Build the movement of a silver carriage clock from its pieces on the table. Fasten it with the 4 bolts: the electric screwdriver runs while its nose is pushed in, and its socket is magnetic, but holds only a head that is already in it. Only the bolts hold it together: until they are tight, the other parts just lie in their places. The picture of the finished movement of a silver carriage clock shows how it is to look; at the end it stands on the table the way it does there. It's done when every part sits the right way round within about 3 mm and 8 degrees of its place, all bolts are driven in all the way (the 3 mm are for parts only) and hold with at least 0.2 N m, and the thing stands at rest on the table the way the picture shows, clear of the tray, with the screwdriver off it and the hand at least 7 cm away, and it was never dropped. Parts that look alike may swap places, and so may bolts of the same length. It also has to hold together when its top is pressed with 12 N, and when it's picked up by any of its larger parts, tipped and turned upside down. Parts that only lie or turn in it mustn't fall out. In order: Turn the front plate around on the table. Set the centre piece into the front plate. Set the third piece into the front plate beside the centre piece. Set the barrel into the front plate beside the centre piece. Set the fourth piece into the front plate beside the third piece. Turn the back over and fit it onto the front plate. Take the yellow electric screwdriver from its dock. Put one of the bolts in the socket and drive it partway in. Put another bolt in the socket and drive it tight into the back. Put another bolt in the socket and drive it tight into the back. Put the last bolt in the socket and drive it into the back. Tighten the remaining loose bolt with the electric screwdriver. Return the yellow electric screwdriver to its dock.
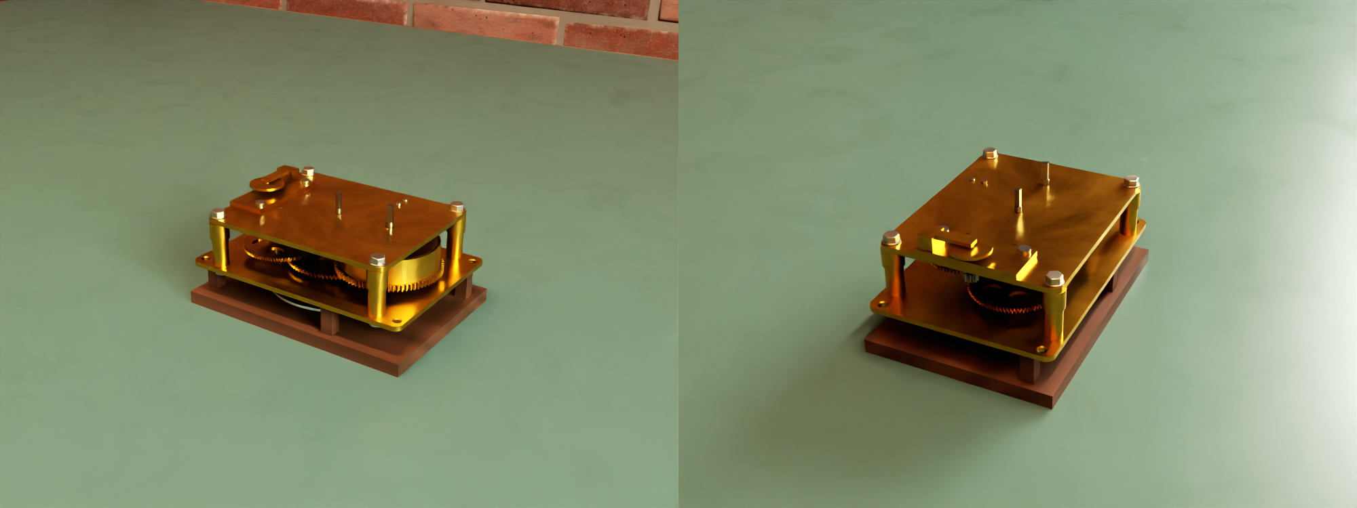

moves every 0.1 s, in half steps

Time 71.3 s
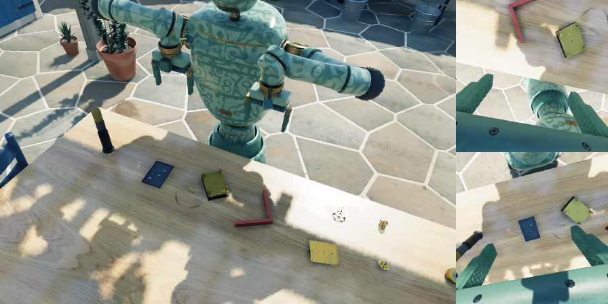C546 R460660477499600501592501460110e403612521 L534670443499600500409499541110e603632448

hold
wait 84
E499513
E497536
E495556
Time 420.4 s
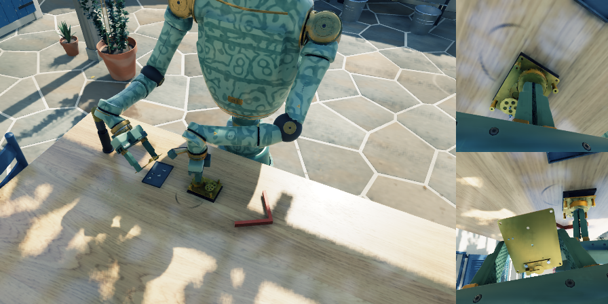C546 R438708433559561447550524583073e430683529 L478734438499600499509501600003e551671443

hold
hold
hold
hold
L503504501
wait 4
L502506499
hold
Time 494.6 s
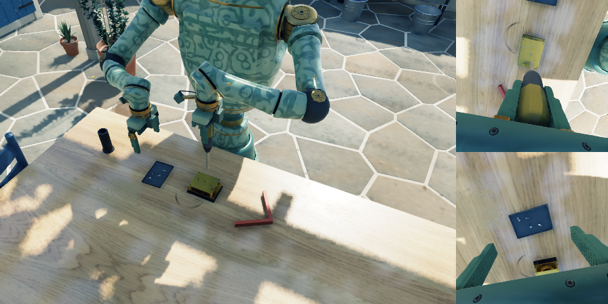C546 R434704458499600499540501591109e397665519 L489679435498600501541500591031e558634424

B500523500
B500514500
hold
hold
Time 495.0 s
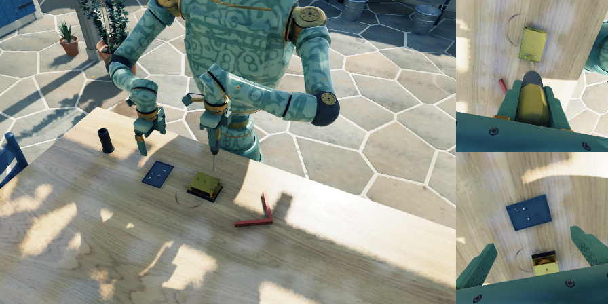C546 R439704456499600499541501591109e403665516 L493679433499600501541500591031e565634421

hold
hold
hold
hold
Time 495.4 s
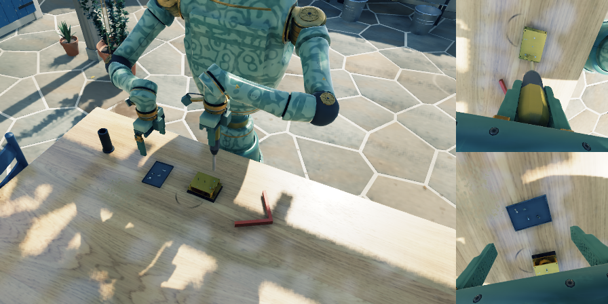C546 R438704456500600499541501591109e403665516 L493679433499600501541500591031e564634421

hold
hold
hold
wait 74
R501500502500500500496
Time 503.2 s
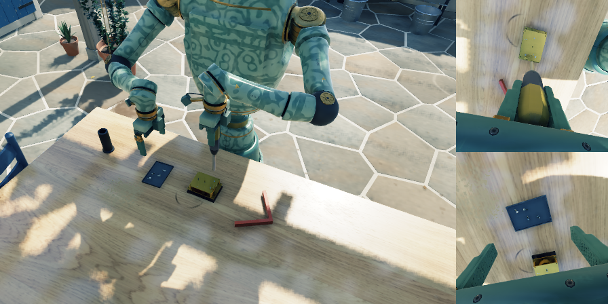C546 R438704456500600499541501591109e403665516 L493679433499600501541500591031e564634421

R500502500500494500500
R498508501502486499485
R498516501501472497500
R496524500503458497480
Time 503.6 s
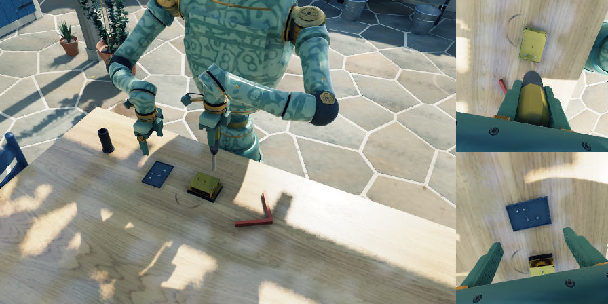C546 R438706456501600500530500595090e404666517 L493679433499600501541500591031e564634421

R493530499503444497500
R493536499502438495480e522526510
R493538499501434493500
R491538500501434493480
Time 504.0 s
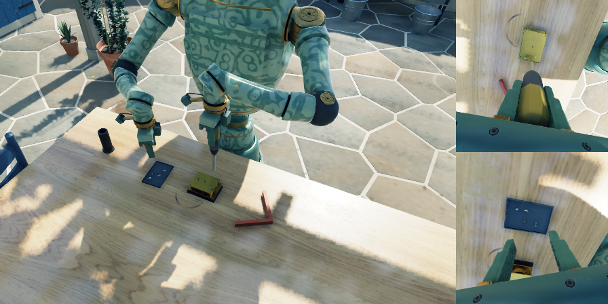C546 R436714455504600503487497599049e408671518 L493679433499600501541500591031e564634421

R491538500501434493500
R494540501501432493484
R494540501499436494500e522518505
R494542501499444492496
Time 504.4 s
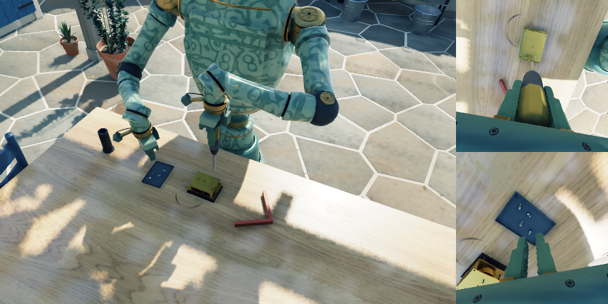C546 R434721454507600507447498585013e411674519 L493679433499600501541500591031e564634421

R496546502499460494500
R498550501498474496500
R501548502497486499500
R502544504
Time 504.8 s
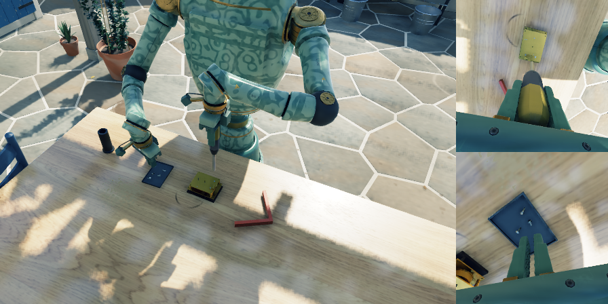C546 R434733454509599509426501567008e415677520 L493679433499600501541500591031e564634421

R502534504
R503522503
R503510501
hold
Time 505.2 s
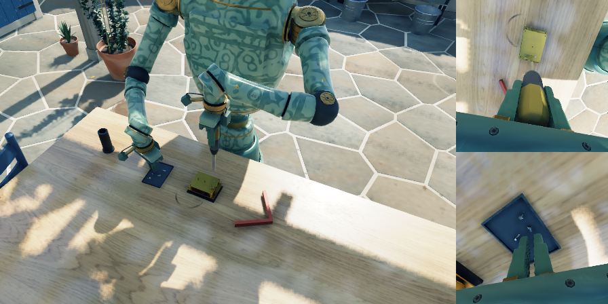C546 R434738454509599508426501567008e417678521 L493679433499600501541500591031e564634421

hold
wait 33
R501502502
R501506502
R501514502
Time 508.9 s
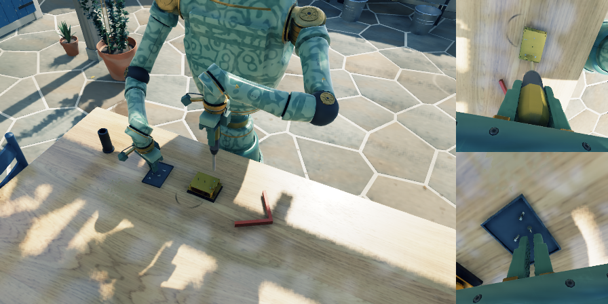C546 R434739454509599508426501567008e417678521 L493679433499600501541500591031e564634421

R501518502
R501518502
R501516502
R501510502
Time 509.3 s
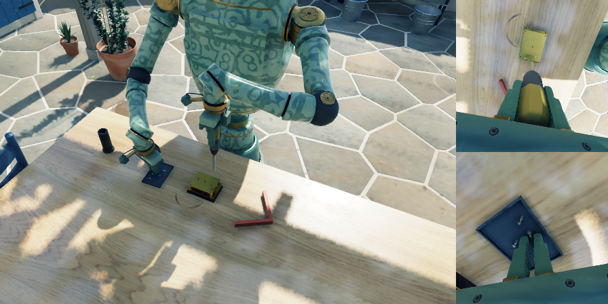C546 R434743455509599508426501567008e418679521 L493679433499600501541500591031e564634421

R501506502500500500500
R501502502
hold
R501500502500500500492
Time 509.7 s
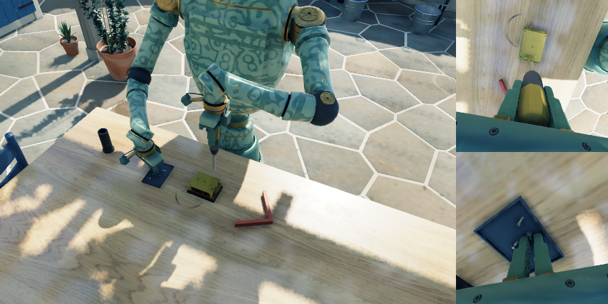C546 R434744455509599508426501567007e418679521 L493679433499600501541500591031e564634421

hold
hold
hold
hold
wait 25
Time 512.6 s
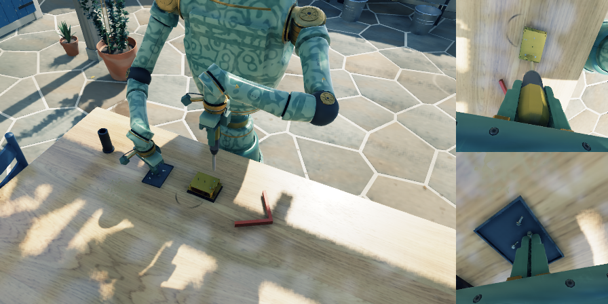C546 R434744455509599508426501567002e418679521 L493679433499600501541500591031e564634421

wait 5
R500496500
R500490500
R500474500
R501452502
